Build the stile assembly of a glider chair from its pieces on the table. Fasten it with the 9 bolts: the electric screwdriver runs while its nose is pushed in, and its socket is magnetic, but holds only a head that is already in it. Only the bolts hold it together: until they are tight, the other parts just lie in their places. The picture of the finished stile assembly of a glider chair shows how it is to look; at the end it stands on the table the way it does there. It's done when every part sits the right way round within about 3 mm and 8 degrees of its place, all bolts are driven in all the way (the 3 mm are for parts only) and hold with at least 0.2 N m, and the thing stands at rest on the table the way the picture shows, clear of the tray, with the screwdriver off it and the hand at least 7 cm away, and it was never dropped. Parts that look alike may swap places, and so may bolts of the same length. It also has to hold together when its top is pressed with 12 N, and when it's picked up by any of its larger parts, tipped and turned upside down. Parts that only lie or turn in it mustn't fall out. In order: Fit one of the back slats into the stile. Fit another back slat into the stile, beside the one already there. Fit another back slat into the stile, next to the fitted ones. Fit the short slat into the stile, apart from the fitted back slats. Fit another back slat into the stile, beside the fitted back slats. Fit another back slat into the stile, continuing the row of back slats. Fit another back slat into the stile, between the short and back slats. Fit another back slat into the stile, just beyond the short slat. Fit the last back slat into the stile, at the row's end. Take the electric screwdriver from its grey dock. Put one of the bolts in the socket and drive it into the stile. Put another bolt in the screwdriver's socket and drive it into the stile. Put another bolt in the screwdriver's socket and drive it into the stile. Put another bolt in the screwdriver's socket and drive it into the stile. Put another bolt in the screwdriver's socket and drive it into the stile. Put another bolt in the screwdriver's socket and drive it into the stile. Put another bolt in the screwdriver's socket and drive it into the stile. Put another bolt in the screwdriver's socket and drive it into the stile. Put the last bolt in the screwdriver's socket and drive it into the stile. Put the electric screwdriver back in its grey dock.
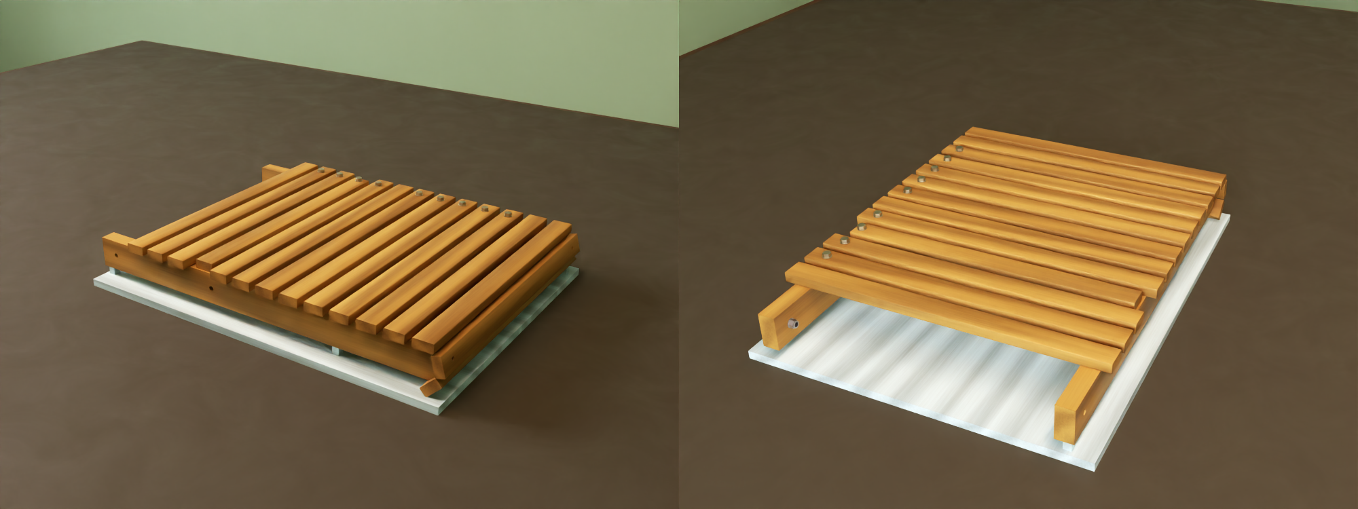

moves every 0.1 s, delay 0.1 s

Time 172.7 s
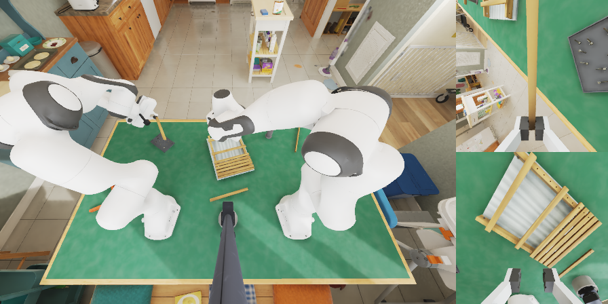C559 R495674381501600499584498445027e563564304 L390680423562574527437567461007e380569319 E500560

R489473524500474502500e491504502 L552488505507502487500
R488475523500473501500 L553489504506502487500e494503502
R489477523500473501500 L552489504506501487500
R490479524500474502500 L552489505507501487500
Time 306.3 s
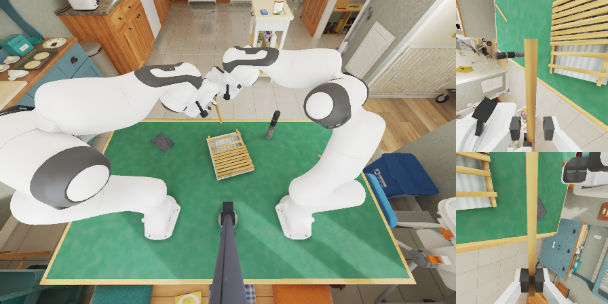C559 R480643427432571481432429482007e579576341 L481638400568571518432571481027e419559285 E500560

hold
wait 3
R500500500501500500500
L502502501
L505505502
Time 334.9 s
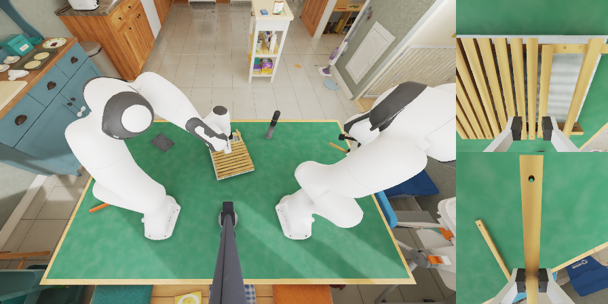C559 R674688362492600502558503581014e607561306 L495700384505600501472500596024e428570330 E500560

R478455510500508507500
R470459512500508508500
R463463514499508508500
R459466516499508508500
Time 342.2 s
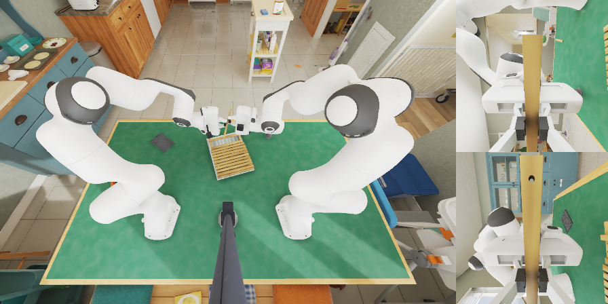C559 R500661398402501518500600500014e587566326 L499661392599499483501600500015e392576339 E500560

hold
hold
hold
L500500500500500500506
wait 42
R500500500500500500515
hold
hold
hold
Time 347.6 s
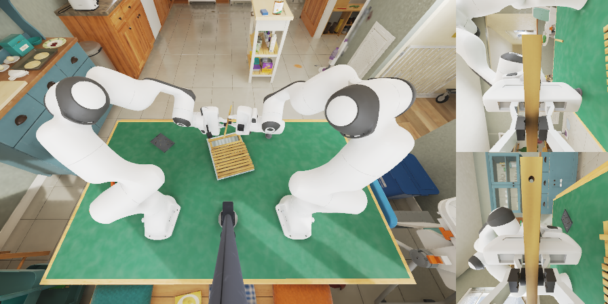C559 R501661398402501518501600500029e587565326 L499661392599499483501600500015e392576339 E500560

R525501496499500500540 L500502500503500503500
R533502494497500498540 L499505500507501506500
R539504492495500497540 L499508500510501510500
R543507491491500495539 L498510501514501514500
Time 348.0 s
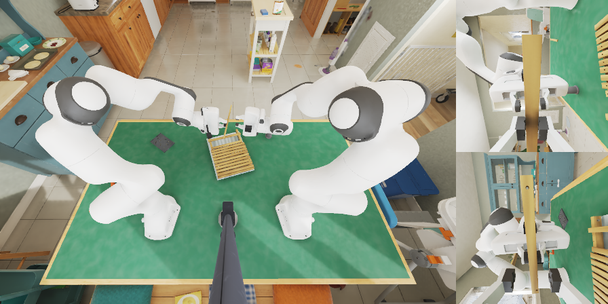C559 R511661396402502518502600498041e588564321 L499662391598504483496600505015e393574338 E500560

R546510490487501493500 L499512500516502517500
R548512489485501491500 L498514501518504518500
R549513488485502490500 L498515501518505519500
R550513488484502489500 L497515501518506519500
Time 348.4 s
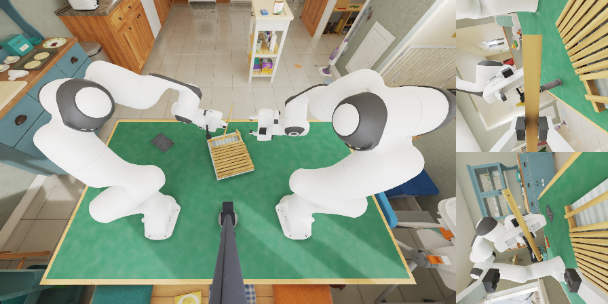C559 R533666391403517519512597478080e587561312 L498668392593534483472591531015e402568331 E500560

R550512489484503489500 L497516501517507520500
R550512489484504489500 L497517501516508520500
R549513488484504489500 L497517501516509519500
R549514488485505489500e497499492 L497518501515510519500
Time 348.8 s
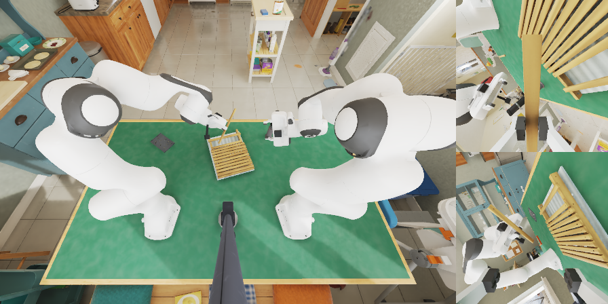C559 R555671386408536518525586455080e587559304 L497675392577562486455569556015e410566326 E500560

R549514487485506490500 L497519501514510520500
R550515486485507489500 L497520501514511520500
R550515486485507489500 L497521501513512520500
R550515486486508489500 L496522501512513520500
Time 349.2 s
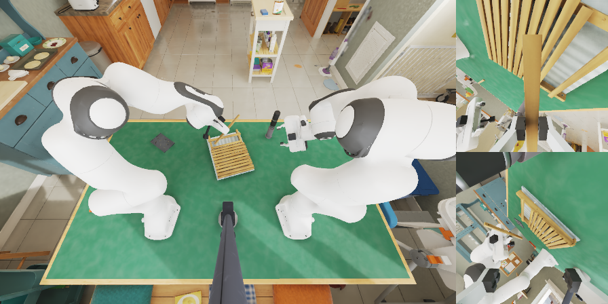C559 R575677380417553517531569435080e586559301 L495683393554583490450542576015e415566327 E500560

R550515485486508489500 L496522501511514520500
R550515484486509489500 L496522501509514521500
R550516483487510489500 L496523501508514520500
R549516483487510488500 L496524500507513519500
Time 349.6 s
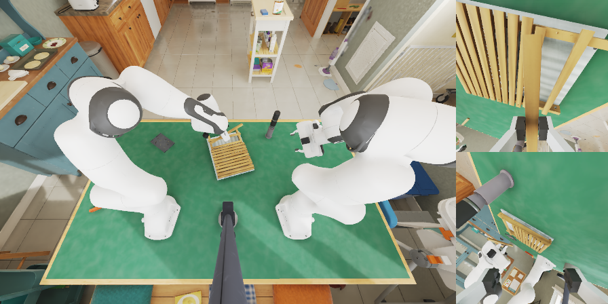C559 R597683373428568514530549418080e588558301 L493692394526597495459515590015e421568330 E500560

R548516483488510488500 L496524500505511516500
R548516483488511488500 L497524500503508512500
R549517482489512488500 L498524500502505508500
R549517482490512488500 L499522500501503504500
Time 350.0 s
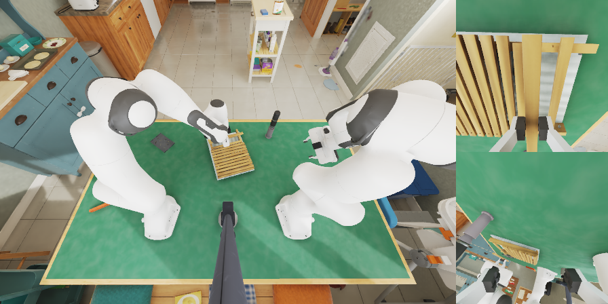C559 R617690366442581512522529407080e593559302 L492702394505600499471502596015e428572334 E500560

R548518482490512488500 L499518500
R548518481491513487500 L499513500
R548518480491513487500 L500508500
R548518480492513487500 L500504500
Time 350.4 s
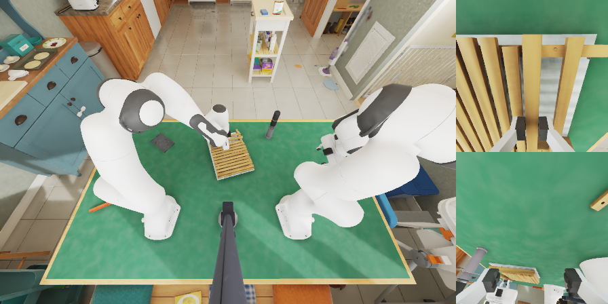C559 R635696359456589509509515402080e600559304 L492708394503600500472501596015e431576339 E500560

R547519480493514487500
R547519479493514487500
R546519480494514487500
R541517482495512488500
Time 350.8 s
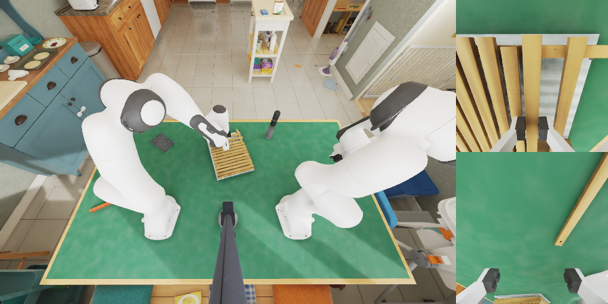C559 R655704350474596506491503400080e610562307 L492709394503600500472501596015e431576339 E500560

R534514485496510490500e523508502
R525510489498508492500
R516507493499505495500
R508503498
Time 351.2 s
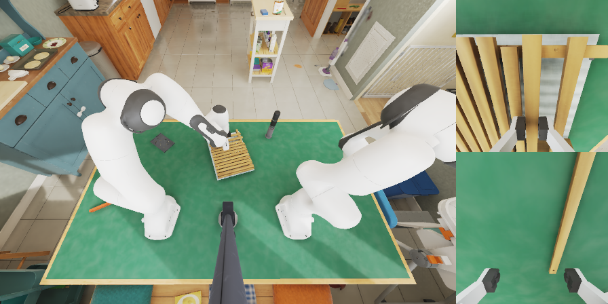C559 R670710343488599503475500403080e620565308 L492709394503600500472501596015e431576339 E500560

hold
R500500500500500499500
R500500500
hold
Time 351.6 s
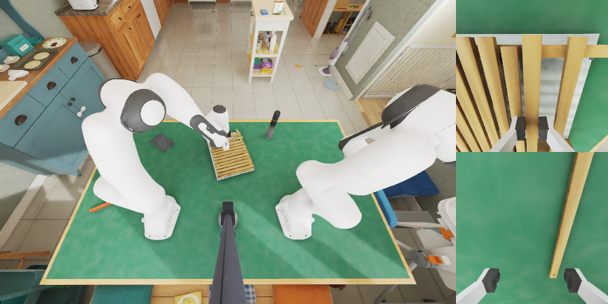C559 R671710342490599503474500404080e621566308 L492709394503600500472501596015e431576339 E500560

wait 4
L500501500
L500502500
L500504499501500499500
L500504500
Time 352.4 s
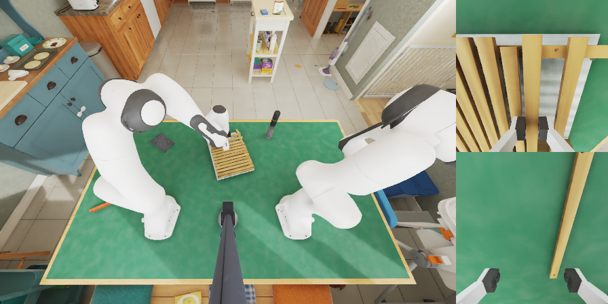C559 R671710342490599503474500403080e621566309 L492710394503600500472501596015e431577339 E500560

L500504500500500499500
hold
L500501500
L500501500
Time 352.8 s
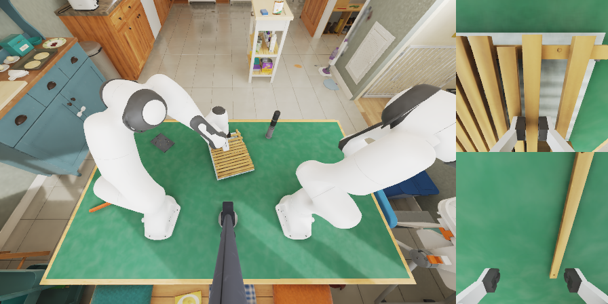C559 R671710342490599503474500404080e621566308 L492711394504600501472501596015e431577340 E500560

hold
hold
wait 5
L500500500500500500514
L500500500500500500509
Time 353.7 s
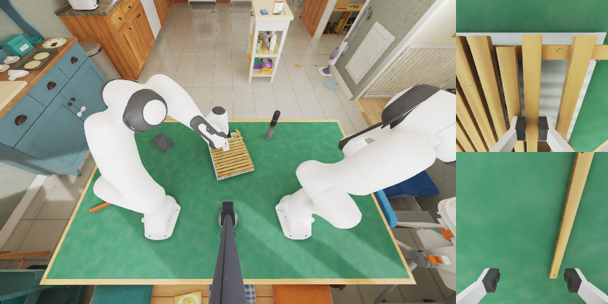C559 R671710342490599503474500404080e621566309 L492711394504600501472501596015e431577340 E500560

hold
hold
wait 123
R500500500500500500460
R503501498500500500460 L500498500
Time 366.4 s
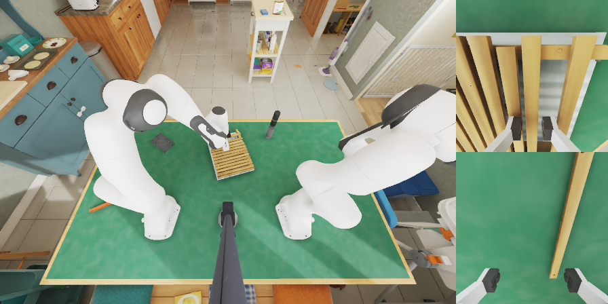C559 R671710342490599503474500404080e621566309 L492711394504600501472501596024e431577340 E500560

R507502494500500499460 L500495500
R513503488500501498460 L500489500
R519505482499501497471 L500484500
R523506478499501497500 L500481500
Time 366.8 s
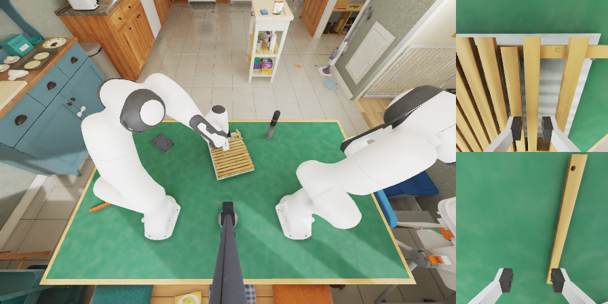C559 R675711339492600503473500404040e622566308 L492708394504600501472501596024e431576339 E500560

R525507477499501497500 L500482500
R527506477499501496500 L500485500
R526507477499501496500 L500490499
R524508479499501497500 L499495500
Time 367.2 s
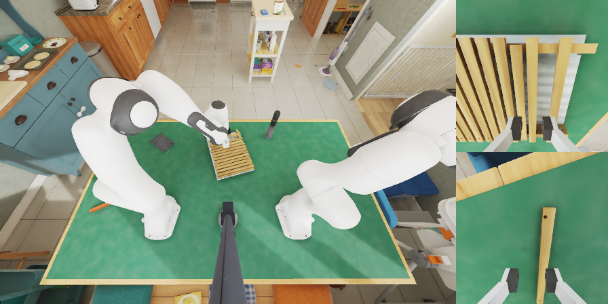C559 R686714329497600501472500404032e628569307 L492701394504600501472500596024e429572334 E500560

R519510483499501498500 L500498500
R513512489
R507513494500500498500
R502512498
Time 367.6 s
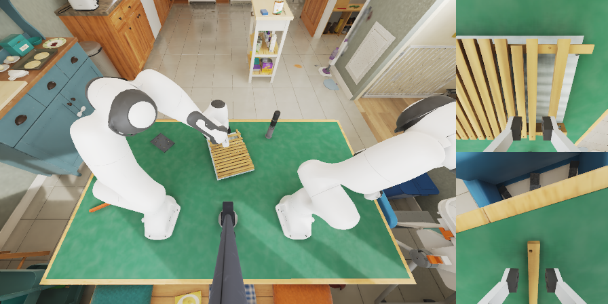C559 R693718323499600500471500404032e635573307 L492700394504600501472501596024e428572334 E500560

R501510499
R500506500
R500504500
hold
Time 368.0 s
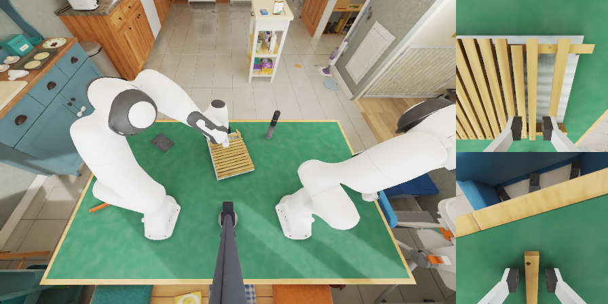C559 R694722322500600500472500404032e639576308 L492700394504600501472501596024e428572334 E500560

hold
hold
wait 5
R500500500500500500468
hold
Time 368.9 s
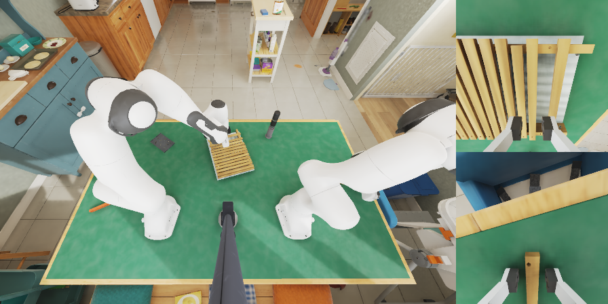C559 R694722322500600500471500404032e639576308 L492700394504600501472501596024e428572334 E500560

hold
hold
R500499500
R500496500
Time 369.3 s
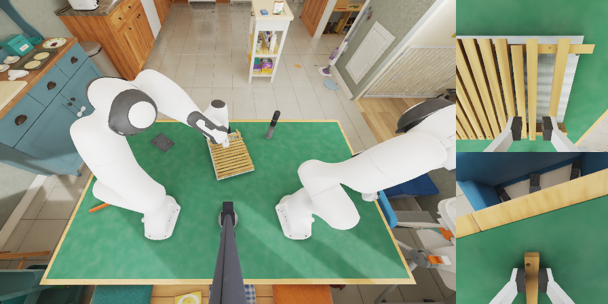C559 R694722322500600500471500404014e639576308 L492700394504600501472501596024e428572334 E500560

R500491500
R499484501500501501500
R497478504500502502500
R491475510502503504500
